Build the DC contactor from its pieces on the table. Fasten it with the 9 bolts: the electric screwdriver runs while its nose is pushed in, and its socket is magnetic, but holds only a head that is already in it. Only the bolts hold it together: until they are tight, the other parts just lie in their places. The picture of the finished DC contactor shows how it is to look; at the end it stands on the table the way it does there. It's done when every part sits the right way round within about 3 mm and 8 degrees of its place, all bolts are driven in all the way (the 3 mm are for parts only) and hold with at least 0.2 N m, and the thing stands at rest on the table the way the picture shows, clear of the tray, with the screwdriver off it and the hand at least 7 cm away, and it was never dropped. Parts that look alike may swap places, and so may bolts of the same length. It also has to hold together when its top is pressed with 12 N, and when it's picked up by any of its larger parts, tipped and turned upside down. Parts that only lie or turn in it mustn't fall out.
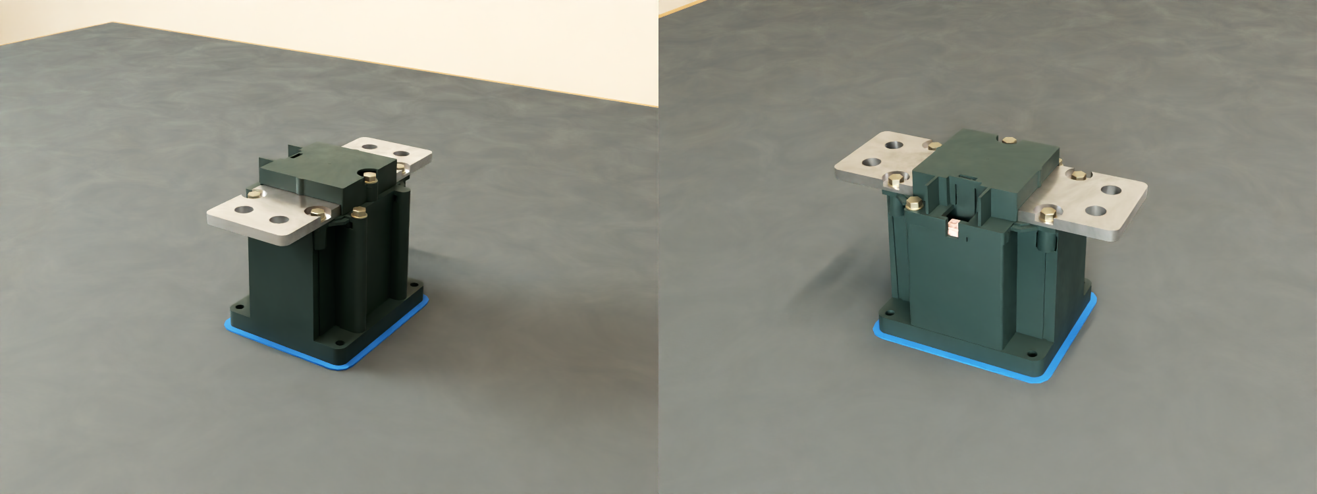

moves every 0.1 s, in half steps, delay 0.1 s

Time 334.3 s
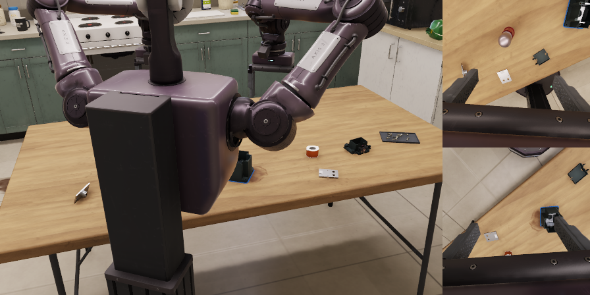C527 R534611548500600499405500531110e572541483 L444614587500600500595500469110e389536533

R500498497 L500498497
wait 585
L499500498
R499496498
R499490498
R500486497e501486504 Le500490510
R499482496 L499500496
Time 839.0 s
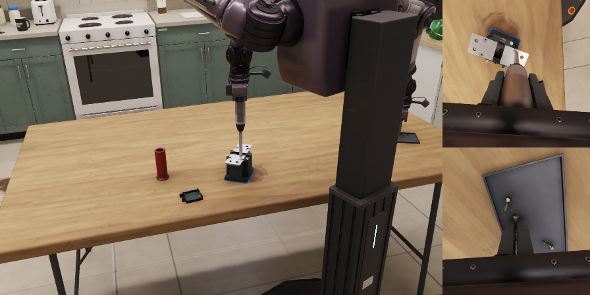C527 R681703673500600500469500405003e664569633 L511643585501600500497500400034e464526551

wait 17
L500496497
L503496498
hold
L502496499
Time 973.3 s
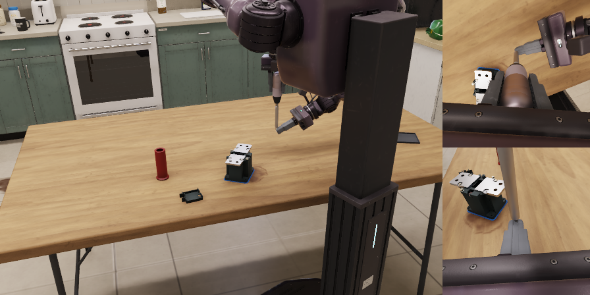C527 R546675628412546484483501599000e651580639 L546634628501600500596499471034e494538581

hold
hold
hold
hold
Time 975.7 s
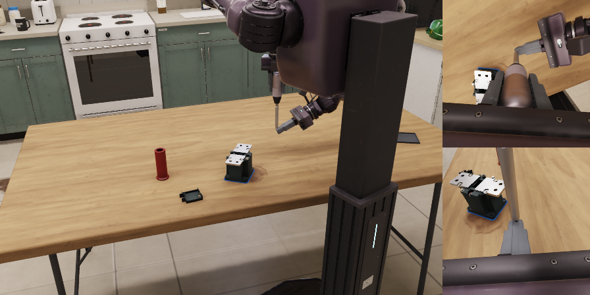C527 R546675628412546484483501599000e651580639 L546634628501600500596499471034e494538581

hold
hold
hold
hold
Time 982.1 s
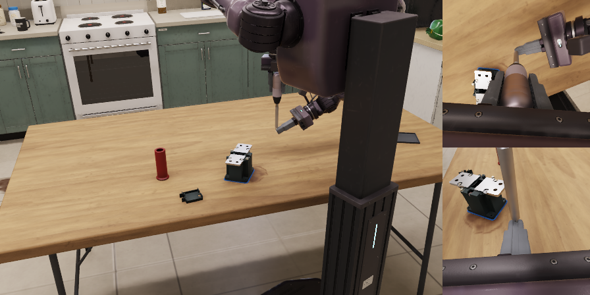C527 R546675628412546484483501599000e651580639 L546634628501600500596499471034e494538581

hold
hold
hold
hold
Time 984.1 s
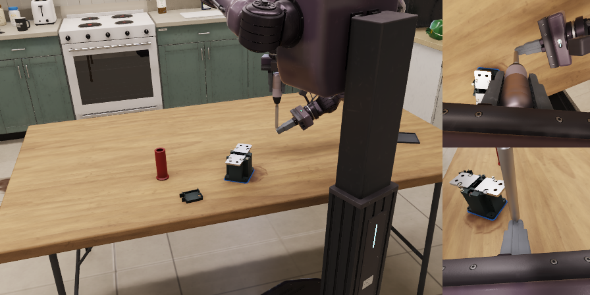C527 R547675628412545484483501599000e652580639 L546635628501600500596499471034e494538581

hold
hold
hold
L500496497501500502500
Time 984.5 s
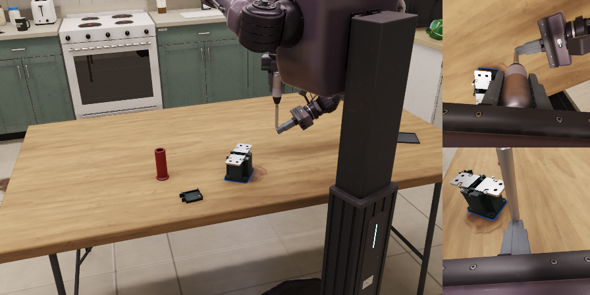C527 R546675628412546484483501599000e651580639 L546634628501600500596499471034e494538581

Le508494501
hold
hold
L498498497
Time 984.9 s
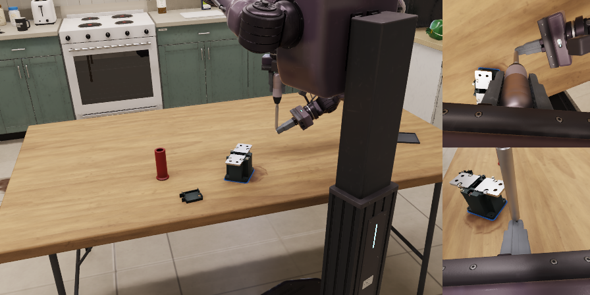C527 R546675628412545484483501599000e652580639 L546634628500600501596500471034e495537581

hold
hold
hold
hold
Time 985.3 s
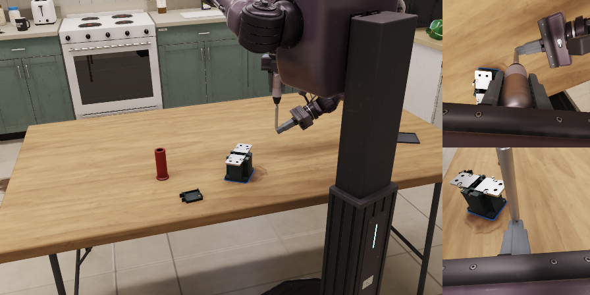C527 R546675628412546484483501599000e652580639 L546635628501600500596499471034e494537581

hold
hold
hold
hold
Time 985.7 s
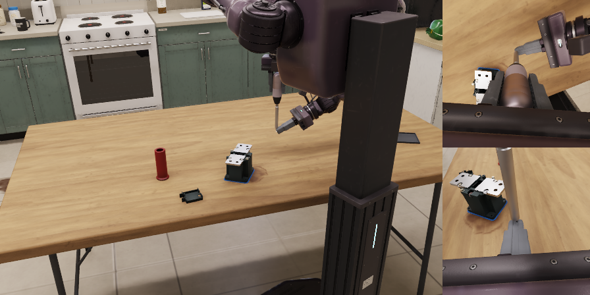C527 R546675628412545484483501599000e652580639 L546635628501600500596499471034e494537581

hold
hold
hold
hold
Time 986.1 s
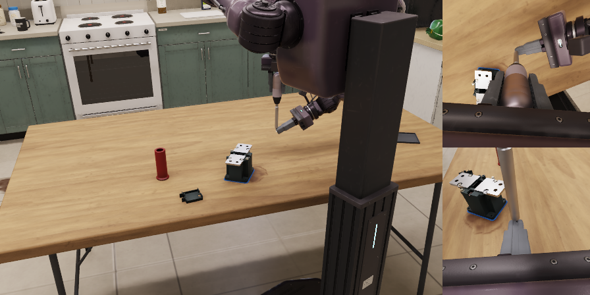C527 R546675628412545484483501599000e652580639 L546635628500600500596500471034e494537581

hold
hold
hold
hold
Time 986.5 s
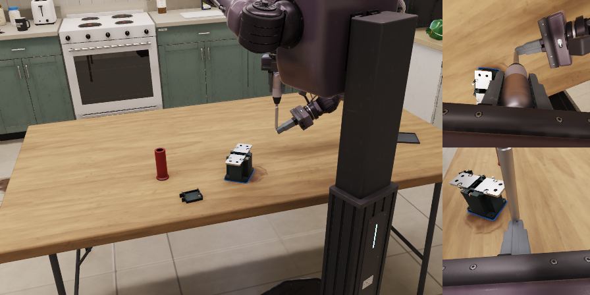C527 R546675628412545484483501599000e652580639 L546635628501600500596500471034e494537581

hold
hold
hold
hold
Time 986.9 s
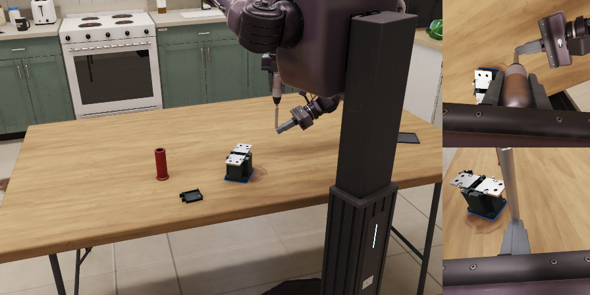C527 R546675628412545484483501599000e652580639 L546635628500600500596500471034e495537581

hold
hold
hold
hold
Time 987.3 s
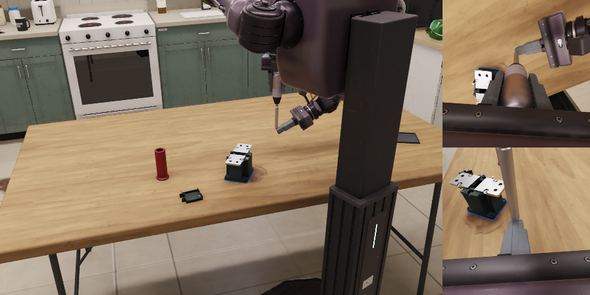C527 R546675628412545484483501599000e652580639 L546635628501600500596500471034e494537581

hold
hold
hold
hold
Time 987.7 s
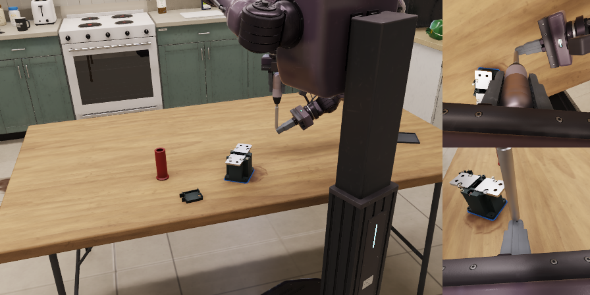C527 R546675628412545484483501599000e652580639 L546635628501600500596500471034e494537581

hold
hold
hold
hold
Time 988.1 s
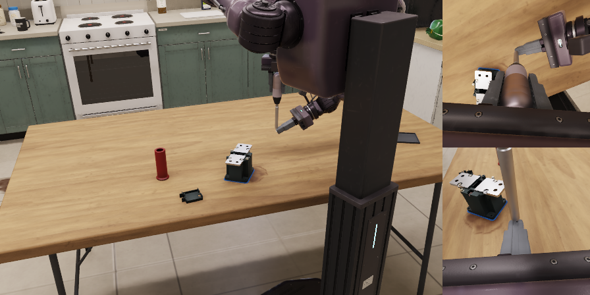C527 R546675628412545484483501599000e652580639 L546635628500600501596500471034e494537581

hold
hold
hold
hold
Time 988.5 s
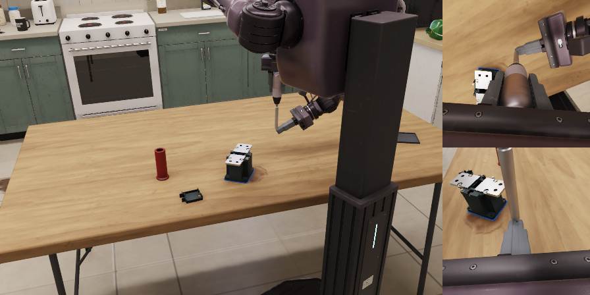C527 R546675628412545484483501599000e652580639 L546635628501600500596500471034e494538581

hold
hold
hold
hold
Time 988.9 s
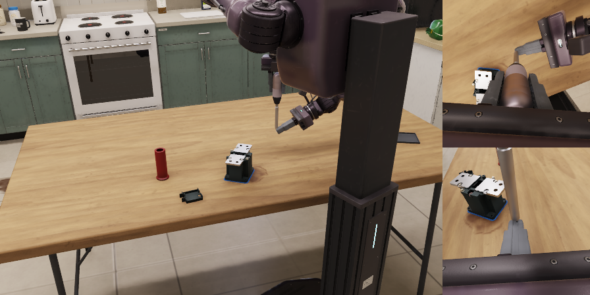C527 R546675628412545484483501599000e652580639 L546635628501600500596499471034e494537581

hold
hold
hold
hold
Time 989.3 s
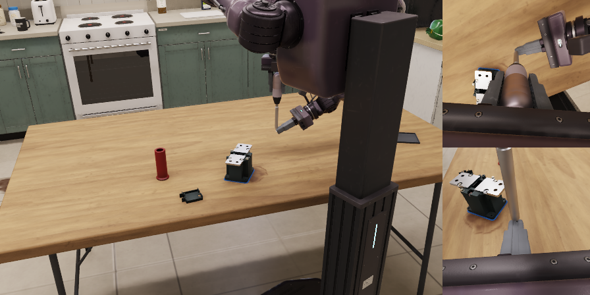C527 R546675628412546484483501599000e652580639 L546635628501600501596500471034e494537581

hold
hold
hold
hold
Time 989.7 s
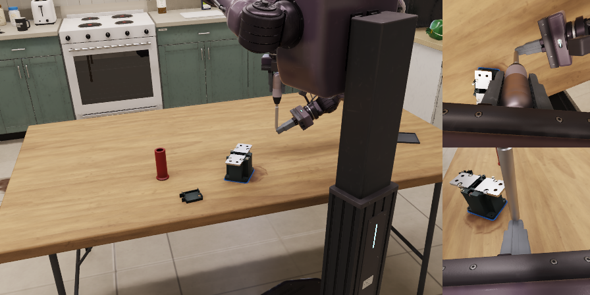C527 R547675628412545484483501599000e652580639 L546635628501600500596500471034e495537581

hold
hold
hold
hold
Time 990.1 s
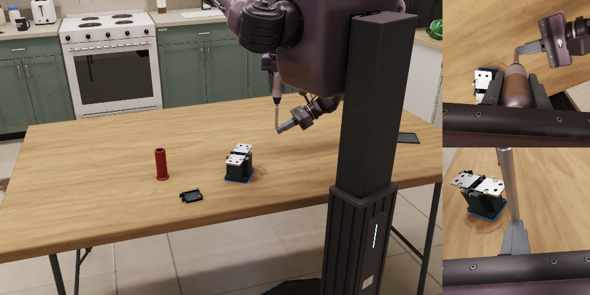C527 R546675628412545484483501599000e652580639 L546635628501600501596500471034e494537581

hold
hold
hold
hold
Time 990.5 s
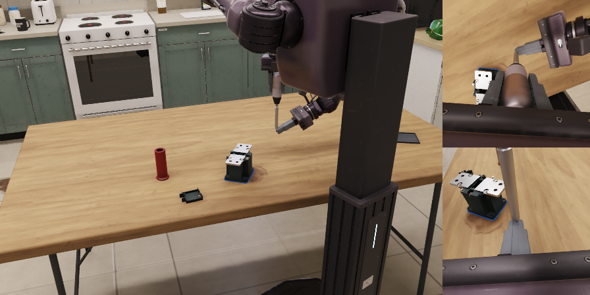C527 R546675628412546484483501599000e652580639 L546635628501600500596500471034e494537581

hold
hold
hold
hold
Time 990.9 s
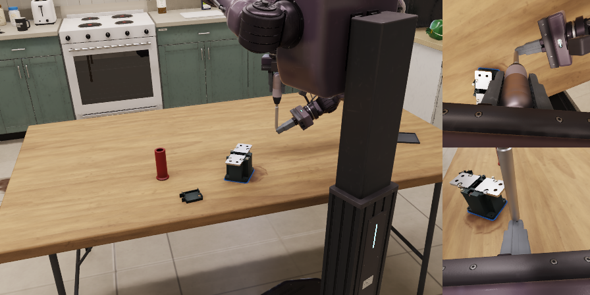C527 R546675628412545484483501599000e652580639 L546635628501600501596500471034e494537581

L500496497500500500500
hold
hold
hold
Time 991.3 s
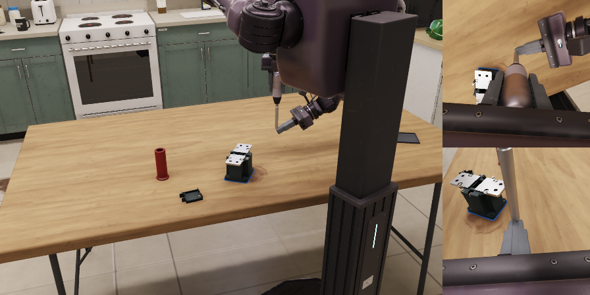C527 R546675628412545484483501599000e652580639 L546634628501600500596499471034e495537581

hold
hold
hold
hold
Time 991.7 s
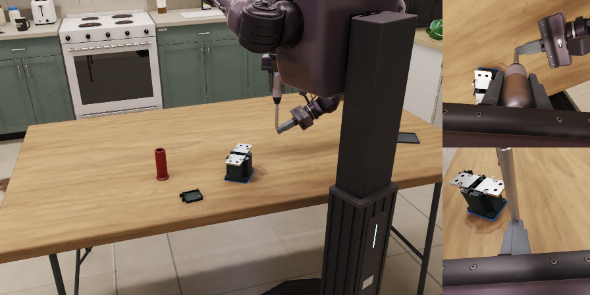C527 R546675628412545484483501599000e652580639 L546634628501600500596499471034e494537581

hold
hold
L498500497
L498498497
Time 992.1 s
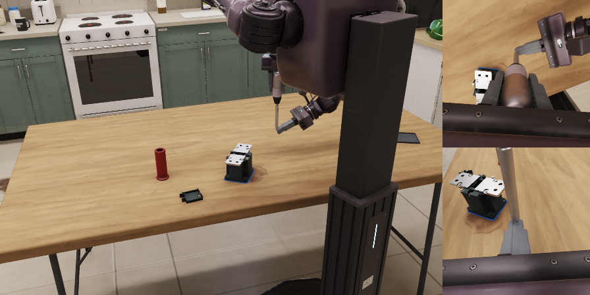C527 R546675628412546484483501599000e652580639 L546634628501600500596500471034e495537581

hold
hold
hold
hold
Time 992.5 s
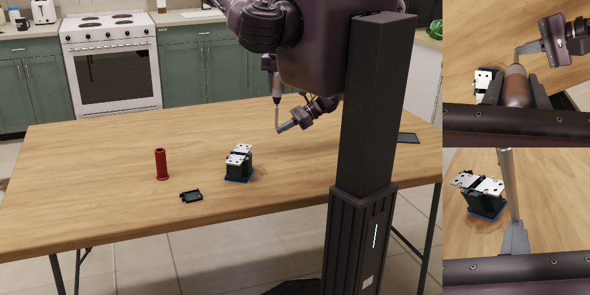C527 R546675628412546484483501599000e652580639 L546634628501600500596499471034e494538581

hold
hold
hold
hold
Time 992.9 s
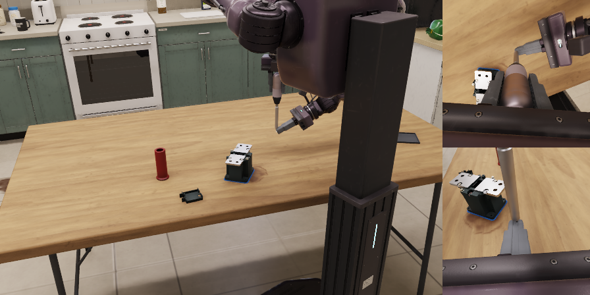C527 R546675628412545484483501599000e652580639 L546635628501600500596499471034e494538581

hold
hold
hold
hold
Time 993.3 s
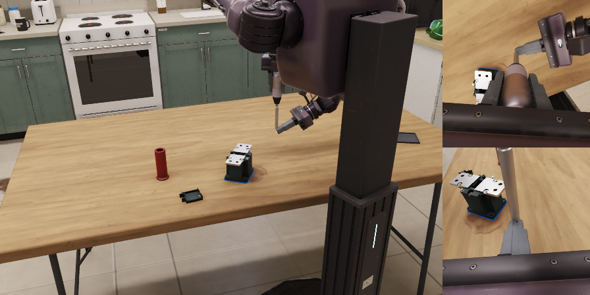C527 R546675628412545484483501599000e652580639 L546635628501600500596499471034e494538581

hold
hold
hold
B497502500
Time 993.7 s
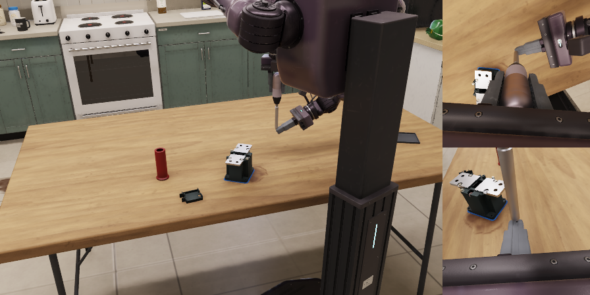C527 R546675628412545484483501599000e652580639 L546635629501600500596499471034e494538581

B488509500
B476517500
B469521500
B472519500
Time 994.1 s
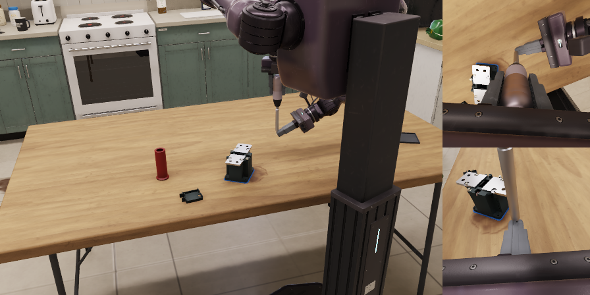C527 R546675620412545484483502599000e652580632 L546635621501600499596499471034e494537575

B483512500
hold
hold
hold
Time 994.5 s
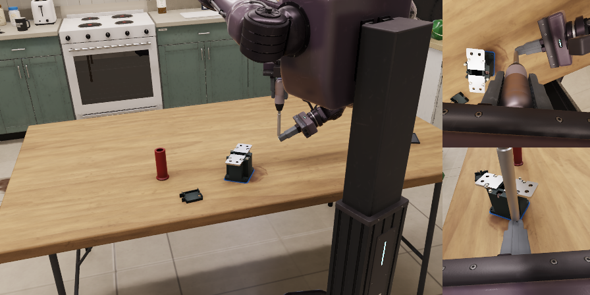C527 R547674610412546485483501599000e652580622 L546634610501600501596500471034e495538565

hold
hold
hold
hold
